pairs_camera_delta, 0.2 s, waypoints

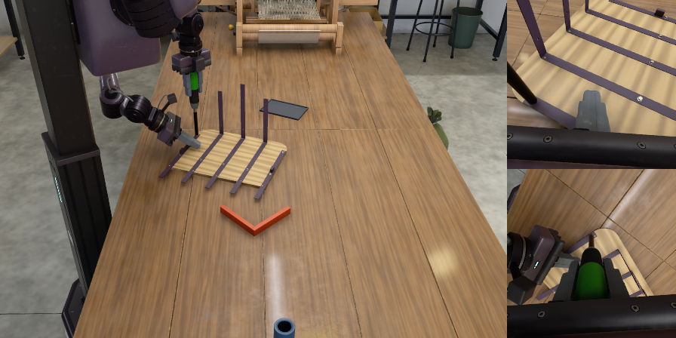R -183 -241 1619, 0 83 56, 75 -37 55, 30. L -178 -77 1642, 79 48 39, 6 57 -82, 0. Base. Camera 1655, 0 -82 -57

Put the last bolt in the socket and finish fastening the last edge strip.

R: position x=+1 y=+2 z=+0 rotation rx=-0.1 ry=+0.0 rz=+0.0 grip=-30 | L: position x=+0 y=+0 z=+0
